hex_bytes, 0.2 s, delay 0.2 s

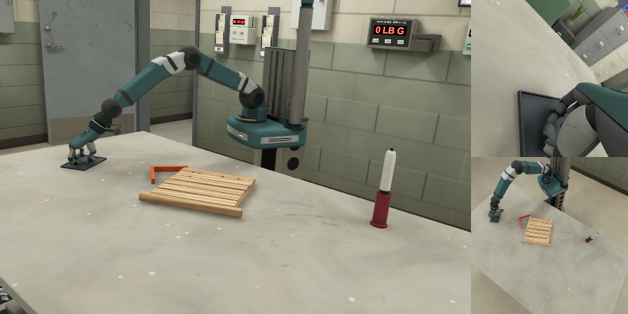R -532 503 1431, -6 100 4, -82 -2 -58, 0, tips 18 40 105, 19 54 106, 6 44 63. Base. Camera 501, 2 29 96, 100 -6 0

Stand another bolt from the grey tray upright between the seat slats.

8047FB7D9800800800FFF800800800800800800800800800800800800
